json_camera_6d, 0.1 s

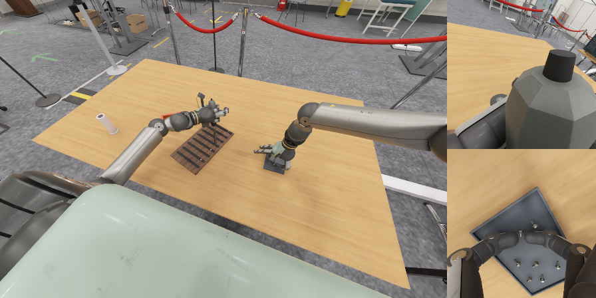R 241 73 718, -12 60 79, -67 -63 38, 6, tips 0 -13 129, 23 103 129, 0 11 131, -23 102 129. L 12 -187 710, 83 -34 43, 55 46 -70, 0, tips 0 -3 138, 23 33 50, 0 16 77, -23 33 49. Base. Head 20 55. Camera 635, 0 -57 -82
{"right": {"position": [0.241, 0.073, 0.718], "rotation": [-0.728, 0.484, -0.486, -0.675, -0.634, 0.379], "gripper": 0.006, "thumb": [0.000, -0.013, 0.129], "index": [0.023, 0.103, 0.129], "middle": [0.000, 0.011, 0.131], "ring": [-0.023, 0.102, 0.129]}, "left": {"position": [0.012, -0.187, 0.710], "rotation": [-0.045, -0.821, -0.569, 0.550, 0.455, -0.700], "gripper": 0.000, "thumb": [0.000, -0.003, 0.138], "index": [0.023, 0.033, 0.050], "middle": [0.000, 0.016, 0.077], "ring": [-0.023, 0.033, 0.049]}, "base": [0.000, 0.000, 0.000], "head": [0.354, 0.959]}

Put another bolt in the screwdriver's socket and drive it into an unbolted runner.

{"right": {"position": [0.241, 0.073, 0.718], "rotation": [-0.728, 0.484, -0.486, -0.675, -0.634, 0.378], "gripper": 0.007, "thumb": [0.000, -0.013, 0.129], "index": [0.023, 0.103, 0.129], "middle": [0.000, 0.011, 0.131], "ring": [-0.023, 0.103, 0.130]}, "left": {"position": [0.012, -0.188, 0.709], "rotation": [-0.040, -0.824, -0.566, 0.551, 0.454, -0.700], "gripper": 0.000, "thumb": [0.000, -0.018, 0.130], "index": [0.021, -0.012, 0.020], "middle": [0.002, -0.011, 0.021], "ring": [-0.021, -0.014, 0.020]}, "base": [0.000, 0.000, 0.000], "head": [0.354, 0.959]}
